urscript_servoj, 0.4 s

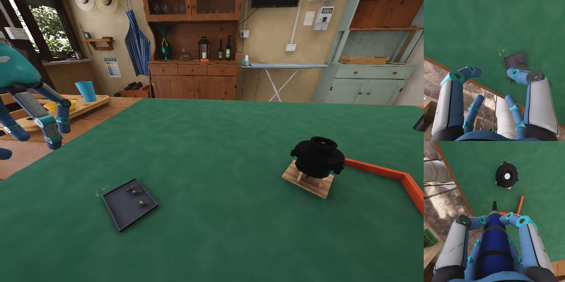R joints 105 85 -82 121 -65 91 -55, 365 -305 340, -1 0 -100, 36 -93 0, 28, tips 0 -21 122, 21 0 122, 0 21 123, -21 0 122. L joints 72 74 -71 126 -91 82 49, 370 277 173, 0 0 -100, 95 -31 0, 61, tips 0 37 123, 37 0 123, 0 -37 123, -37 0 123. Torso joints 438. Base. Head 0 32. Camera 167 0 293, 85 0 -53, 0 -100 0
servoj([1.8374, 1.4909, -1.4325, 2.1043, -1.1332, 1.5882, -0.9566]) # right
rq_move(198) # right
set_thumb([0.000, -0.021, 0.122]) # right
set_index([0.021, 0.000, 0.122]) # right
set_middle([0.000, 0.021, 0.123]) # right
set_ring([-0.021, 0.000, 0.122]) # right
servoj([1.2548, 1.2906, -1.2452, 2.2009, -1.5876, 1.4332, 0.8623]) # left
rq_move(131) # left
set_thumb([0.000, 0.037, 0.123]) # left
set_index([0.037, 0.000, 0.123]) # left
set_middle([0.000, -0.037, 0.123]) # left
set_ring([-0.037, 0.000, 0.123]) # left
set_torso([0.438])
set_base([0.000, 0.000, 0.0000])
set_head([0.0027, 0.5518])

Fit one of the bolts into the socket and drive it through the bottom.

servoj([1.8394, 1.4909, -1.4312, 2.1033, -1.1313, 1.5906, -0.9564]) # right
rq_move(228) # right
set_thumb([0.000, 0.009, 0.103]) # right
set_index([-0.021, 0.003, 0.085]) # right
set_middle([0.002, -0.023, 0.085]) # right
set_ring([0.019, 0.003, 0.089]) # right
servoj([1.2410, 1.2284, -1.2597, 2.1944, -1.6310, 1.4302, 0.5028]) # left
rq_move(194) # left
set_thumb([0.000, 0.024, 0.120]) # left
set_index([0.019, 0.000, 0.119]) # left
set_middle([0.000, -0.019, 0.118]) # left
set_ring([-0.019, 0.000, 0.118]) # left
set_base([0.000, 0.000, -0.0005])
